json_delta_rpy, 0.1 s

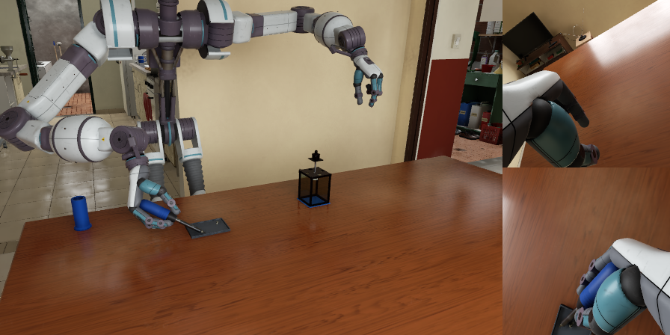R 662 -148 50, 48 70 -52, 16 -66 -73, 17, tips 21 38 153, 33 76 154, 9 74 155. L 476 648 295, 0 0 -100, -98 -18 0, 19, tips 21 -31 153, 23 -85 155, 8 -54 93. Base. Camera 1620 -302 522, -87 36 -33, 39 92 0

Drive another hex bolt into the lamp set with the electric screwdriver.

{"right": {"position": {"x": 0.8, "y": 1.3, "z": -0.3}, "rotation": {"roll": 0.2, "pitch": 0.4, "yaw": 0.0}, "grip": 0.01}, "left": {"grip": 0.15}}
